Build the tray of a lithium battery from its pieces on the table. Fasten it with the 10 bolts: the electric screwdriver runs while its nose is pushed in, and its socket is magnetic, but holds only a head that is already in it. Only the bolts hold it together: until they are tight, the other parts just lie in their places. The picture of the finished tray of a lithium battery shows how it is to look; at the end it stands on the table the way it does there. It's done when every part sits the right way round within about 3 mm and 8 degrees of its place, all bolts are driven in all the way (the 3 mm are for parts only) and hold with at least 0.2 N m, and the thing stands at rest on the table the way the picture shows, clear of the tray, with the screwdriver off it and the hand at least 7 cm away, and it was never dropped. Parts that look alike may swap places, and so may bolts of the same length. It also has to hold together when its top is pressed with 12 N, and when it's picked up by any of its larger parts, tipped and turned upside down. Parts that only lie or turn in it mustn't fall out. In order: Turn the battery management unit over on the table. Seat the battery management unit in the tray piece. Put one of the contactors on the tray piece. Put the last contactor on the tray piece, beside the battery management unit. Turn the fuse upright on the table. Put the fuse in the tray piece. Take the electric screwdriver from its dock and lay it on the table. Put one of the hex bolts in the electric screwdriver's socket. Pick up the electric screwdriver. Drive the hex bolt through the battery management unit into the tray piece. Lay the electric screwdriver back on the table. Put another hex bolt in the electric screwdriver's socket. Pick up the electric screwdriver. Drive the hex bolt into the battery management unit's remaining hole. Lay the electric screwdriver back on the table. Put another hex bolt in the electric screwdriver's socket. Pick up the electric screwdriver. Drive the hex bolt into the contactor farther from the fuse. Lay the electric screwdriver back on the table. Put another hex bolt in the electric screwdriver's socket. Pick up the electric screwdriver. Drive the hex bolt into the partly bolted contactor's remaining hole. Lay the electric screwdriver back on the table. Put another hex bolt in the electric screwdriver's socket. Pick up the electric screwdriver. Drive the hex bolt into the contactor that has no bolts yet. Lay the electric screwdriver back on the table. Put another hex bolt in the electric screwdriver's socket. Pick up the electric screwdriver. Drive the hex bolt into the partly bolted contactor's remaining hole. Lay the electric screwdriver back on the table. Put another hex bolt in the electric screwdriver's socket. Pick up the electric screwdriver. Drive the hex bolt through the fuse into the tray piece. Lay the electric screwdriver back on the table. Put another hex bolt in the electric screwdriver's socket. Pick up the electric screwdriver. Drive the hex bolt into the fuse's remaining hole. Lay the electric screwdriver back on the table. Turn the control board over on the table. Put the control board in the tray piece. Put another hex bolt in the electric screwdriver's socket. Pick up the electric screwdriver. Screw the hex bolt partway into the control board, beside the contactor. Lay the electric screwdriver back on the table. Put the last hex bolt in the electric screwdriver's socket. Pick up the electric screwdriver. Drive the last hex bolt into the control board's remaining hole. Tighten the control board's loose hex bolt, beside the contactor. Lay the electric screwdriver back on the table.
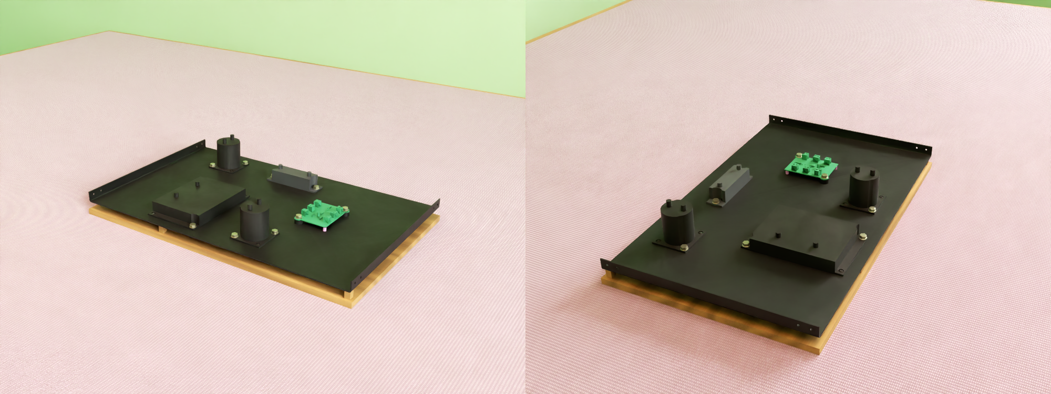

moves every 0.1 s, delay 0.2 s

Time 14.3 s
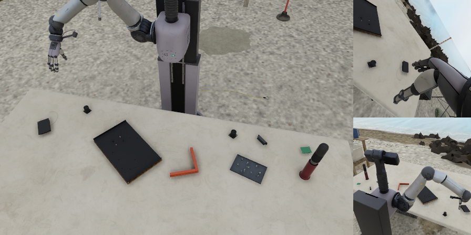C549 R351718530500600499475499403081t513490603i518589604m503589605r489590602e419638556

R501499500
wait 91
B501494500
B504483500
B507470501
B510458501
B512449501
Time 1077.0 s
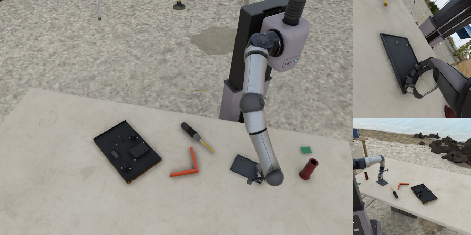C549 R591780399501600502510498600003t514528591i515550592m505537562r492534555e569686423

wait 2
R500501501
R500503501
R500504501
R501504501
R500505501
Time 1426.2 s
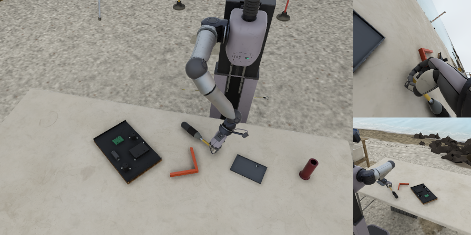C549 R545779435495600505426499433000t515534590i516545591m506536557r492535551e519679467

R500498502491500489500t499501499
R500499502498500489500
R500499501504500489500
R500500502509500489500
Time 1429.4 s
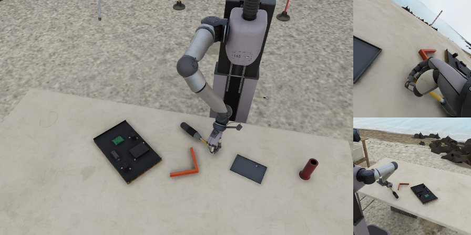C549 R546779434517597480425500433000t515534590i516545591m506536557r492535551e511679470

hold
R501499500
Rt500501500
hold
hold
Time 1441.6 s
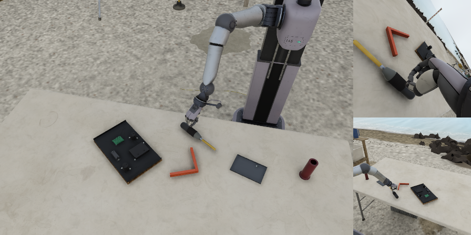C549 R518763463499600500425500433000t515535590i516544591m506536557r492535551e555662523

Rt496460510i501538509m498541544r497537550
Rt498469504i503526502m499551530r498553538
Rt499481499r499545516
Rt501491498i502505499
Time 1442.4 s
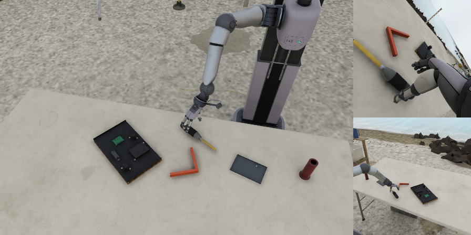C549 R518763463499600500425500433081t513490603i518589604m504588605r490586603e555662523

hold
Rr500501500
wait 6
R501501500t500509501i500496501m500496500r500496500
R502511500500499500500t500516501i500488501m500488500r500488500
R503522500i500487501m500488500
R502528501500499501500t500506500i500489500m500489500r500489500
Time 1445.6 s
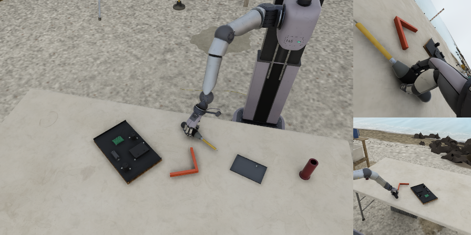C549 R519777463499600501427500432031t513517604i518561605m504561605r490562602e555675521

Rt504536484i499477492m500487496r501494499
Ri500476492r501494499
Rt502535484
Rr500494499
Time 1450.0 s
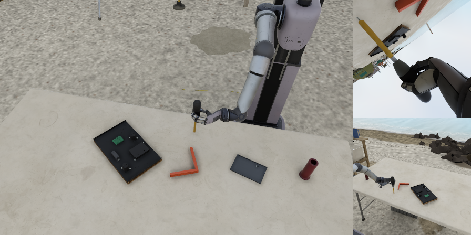C549 R522738461417493555445503417027t513519604i519559605m504560605r490561602e594679495

hold
R501500500
R501502500t502536484
R501504500
R501505501
R500504501m500489497r500494499
R500503500
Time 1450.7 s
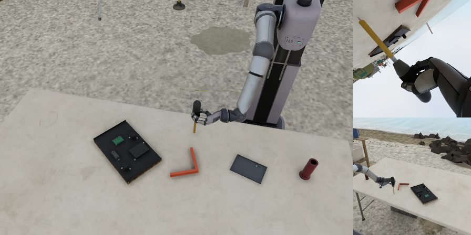C549 R522739461417493555445503417027t513519604i519559605m504559605r490560602e594681495

R501503500
R501504501
R501498501
Rr501493498
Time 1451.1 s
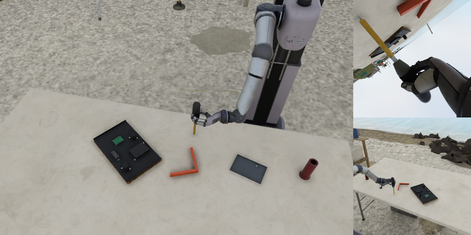C549 R521741460417493555445503417027t513520604i518559605m504560605r490561602e594683496

Rm500488496
hold
R502498501
Rr500494499
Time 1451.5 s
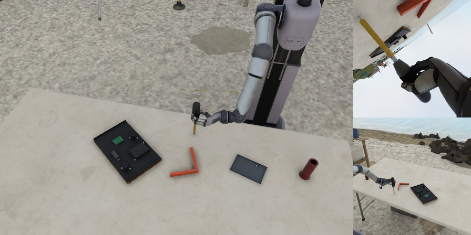C549 R521741461417493555445503417027t513520604i518559605m504560605r490561602e594682495

hold
hold
hold
hold
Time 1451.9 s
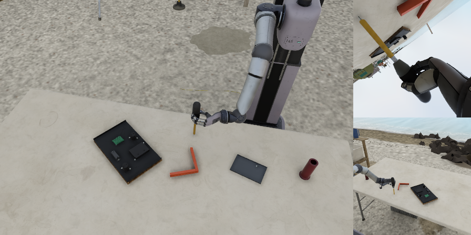C549 R521741461417493555445503417027t513520604i518559605m504560605r490561602e594682495

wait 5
Rt501529489i498481494m500491497r500495499
Rt500512497i499493498m500496499r500498500
Rt500499500i500501500m500501500r500501500
Rt500498500i501502500m500502500r500502500
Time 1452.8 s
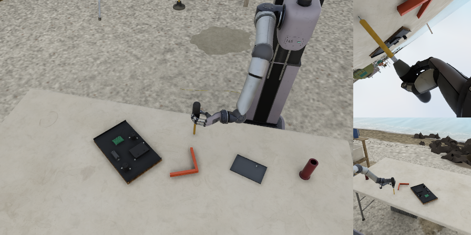C549 R521741461417493555445503417028t513519604i517559605m504560605r490561602e594682495

Rt500498500i501503500m500503500r500504500
Rm500503500
R501499501t500499500r500501500
R496500504497500497500t499498500i500499500m500499500r500498500
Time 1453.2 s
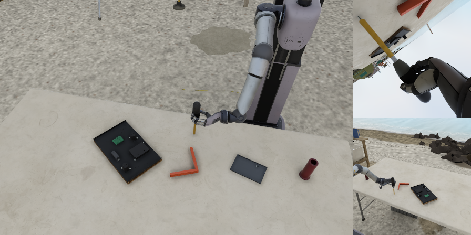C549 R521740461417493555445503417034t514516604i518563605m504563606r490564602e594682495

R490500508494500493500t499500500
R486499511492500490500i499499500
R485498512492500490500
R489498509494500493500t500501500m499500500
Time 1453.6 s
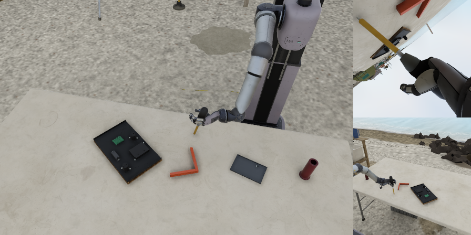C549 R519741462417501555445502417034t513515604i518562605m504562606r490562602e592679496

R495498505496500496500
Rt500501500
Rt500500501i500497500m500496500r500496500
Rt500499500i500495500m500494500r500494500
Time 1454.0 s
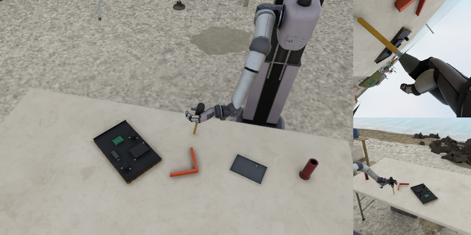C549 R515741465417510555445501416033t513516604i518562605m503562606r490562602e590675496

Ri500495500
Ri500495500m500494500r500494500
Ri500495500m500494500r500494500
Ri500495500m500494500r500494500
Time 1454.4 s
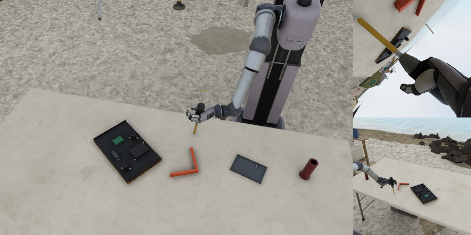C549 R516741465417510555445501417029t513515604i518556605m503556606r490556602e590675496

Ri500495500m500494500r500494500
Ri500495500m500494500r500494500
Ri500494500m500494499r500494500
Ri500494500m500494499r500494500
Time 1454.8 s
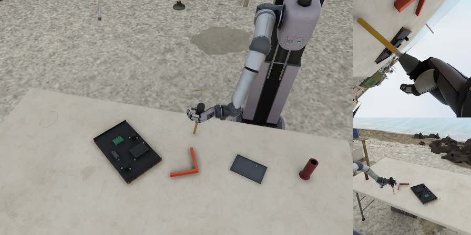C549 R516741465417510555445501417022t513515604i518550606m503548606r490548603e590675496

Ri500494500m500495500
Rt500505500m500499500r500495499
Rt501517497i499493496m500498498
Rt503531491i499486492m501495496
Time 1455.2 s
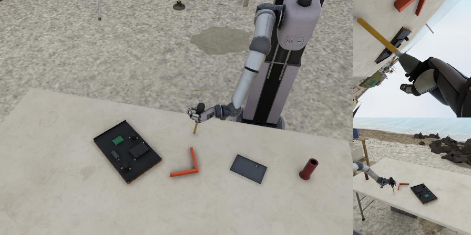C549 R516741465417510555445501417016t513515604i518545606m503542605r490542602e590675496

Rt504536484i499481488m501491494
Rt503525488m501493496
Rt503521490i499481490m500493497r500498500
Ri499480490
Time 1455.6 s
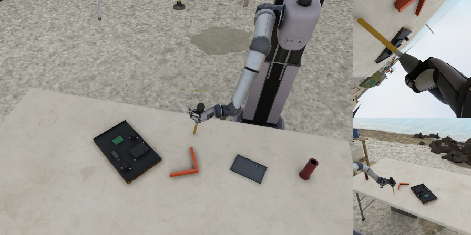C549 R516741465417510555445501417000t513534600i517540603m504537601r490540602e590674496

Rt503520490i498479489m499493498
Rt503522489i497478487m500493497
hold
Rt502522490
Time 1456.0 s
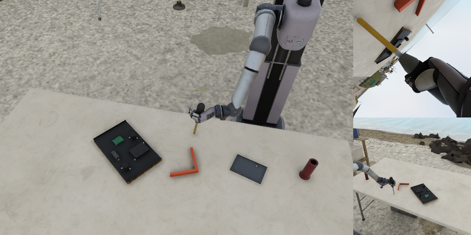C549 R515741465417510555445501417000t513534600i518540604m504534602r490538602e590675496

Ri497479488
hold
Rt502521490i497479489
hold
Rt502520491i497477487
hold
R501499501t501518493
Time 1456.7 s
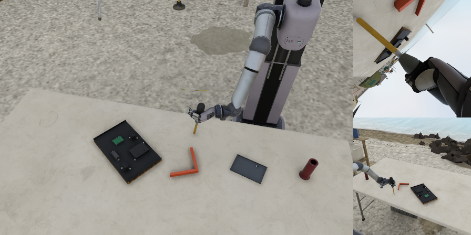C549 R516741465417510555445501417000t514536600i518541605m504532601r490538602e590675496

hold
hold
hold
hold
Rt501518492i497477486
hold
hold
hold
Rt501517493
hold
Ri497477487
hold
hold
Ri497475485
hold
Rt501516494
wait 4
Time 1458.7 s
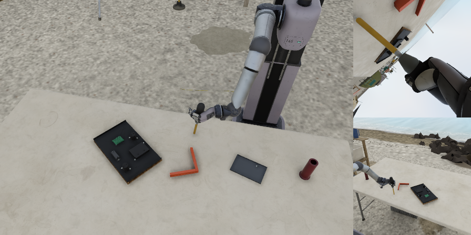C549 R515741465417510555445501417000t513535600i518540604m504532601r490538602e590675496

hold
Ri497476485
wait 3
Ri497476485
R501492500
R501478500
R501463500t501516494
R501454501
R501453502
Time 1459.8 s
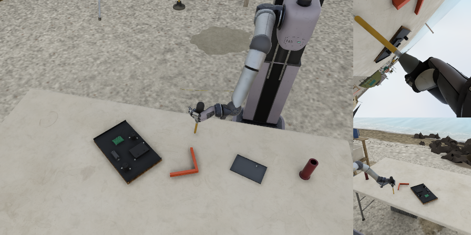C549 R515736464417510555445501416000t513535600i518540604m504532601r490538602e590669496

R501454501
R501461501i497475484
R501474501
hold
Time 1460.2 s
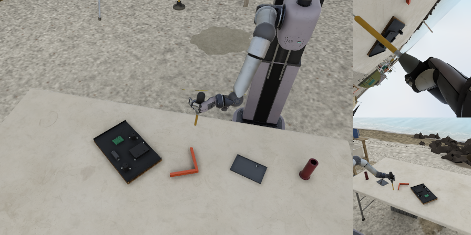C549 R515722465417510555445501416000t513535600i518540604m504532601r490538602e591659498

hold
hold
hold
hold
Rt500515495 B500499500
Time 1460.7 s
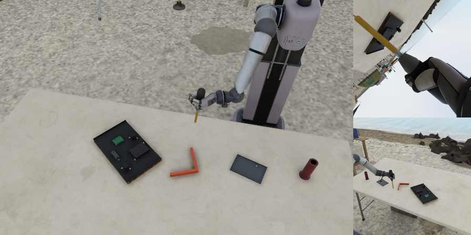C549 R515718465417510555445501417000t513535600i518539604m504532601r490538602e592654499

B503494500
B507485500
B512474501
B517464501
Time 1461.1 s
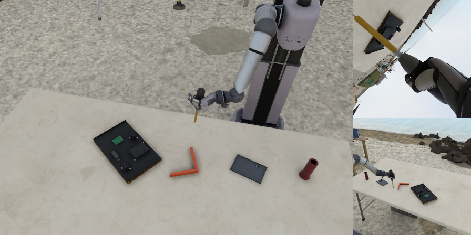C549 R513717464417509555445501416000t513534601i518539604m504532601r490538602e588654498

B521456501
Ri497474483 B523450501
B525445502
B527442502
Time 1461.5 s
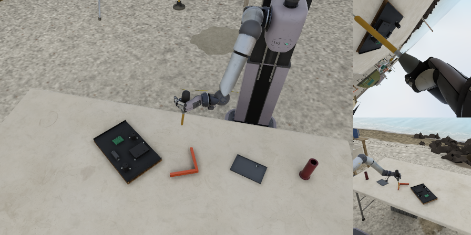C549 R492718459417510555445501416000t513534601i517539604m504532601r490538602e569654494

B528441501
B527442501
B525445501
B523450501
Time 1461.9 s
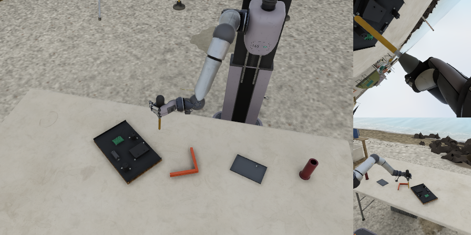C549 R465718453417510554446501416000t513534601i517539604m504532601r490538602e541654488

B521456501
B517464501
B512473501
B508483501
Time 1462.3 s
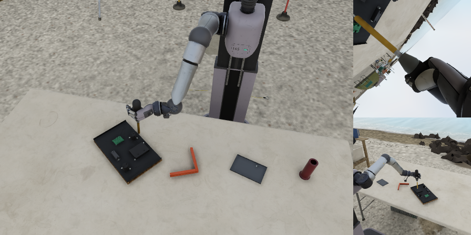C549 R444718448416510554446501416000t513534601i517539604m504532601r490538602e520654483

hold
hold
hold
hold
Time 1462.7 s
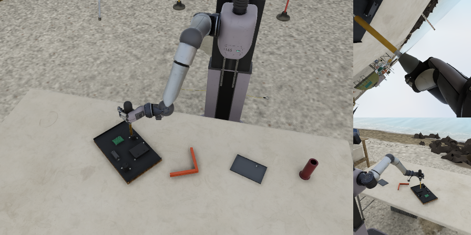C549 R439718447416510554446501416000t513534601i517539604m504532601r490538602e516654482

hold
hold
hold
hold
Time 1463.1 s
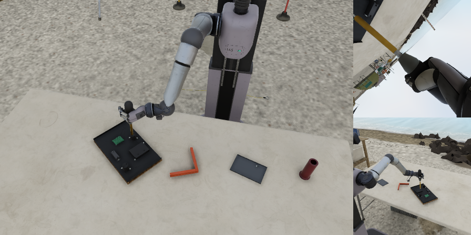C549 R439718447416510554446501416000t513534601i517539604m504532601r490538602e516655482

hold
hold
hold
hold
hold
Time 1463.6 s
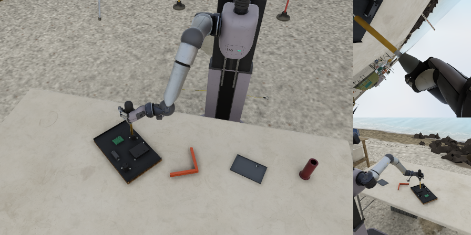C549 R440718447416510554446501416000t513534601i517539604m504532601r490538602e516655482

hold
R496500503499500499500
R482504509497500496500
R468508516496501493500
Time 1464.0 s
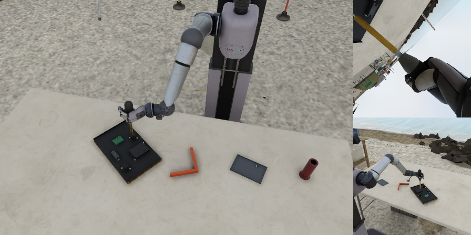C549 R440718447416510554446501416000t513534601i517539604m504532601r490538602e515654482

R459511521495501491500
R463510520495501491500
R477507514
hold
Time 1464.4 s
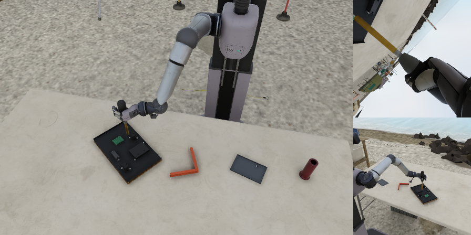C549 R428722452418518554445501416000t513534601i517539604m504532601r490538602e507655485

hold
hold
hold
hold
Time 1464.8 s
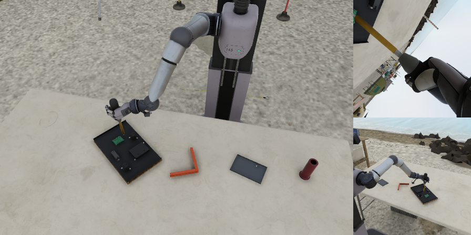C549 R424724454419522554445502416000t513534601i517539604m504532601r490538602e505655486

R501497501
R502482500
R502463500
R502460500
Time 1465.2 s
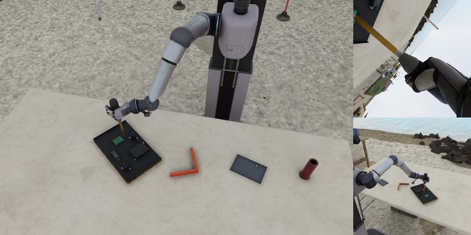C549 R424723454419522554445502416000t513534601i517539604m504532601r490538602e505654486

R502473501
Rt501516494
hold
hold
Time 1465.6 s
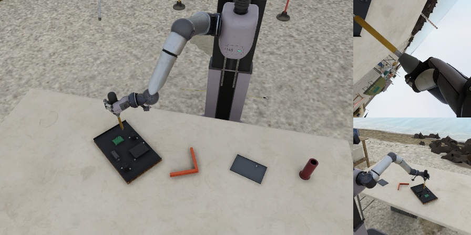C549 R424713454419522554445502416000t513534601i517539604m504532601r490538602e506647489

hold
hold
R502493501
R502477500
R502464500
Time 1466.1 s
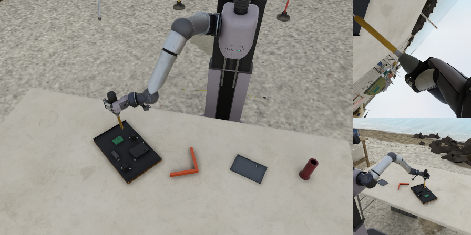C549 R424713454419522554445502416000t513535600i517539604m504532601r490538602e506647489

R502468501
R502481502
hold
hold
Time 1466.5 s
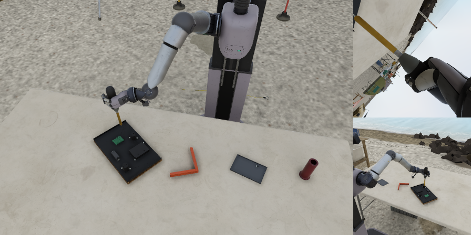C549 R424704454419522554445502416000t513535600i517539604m504532601r490538602e507641492

hold
hold
hold
R502499500
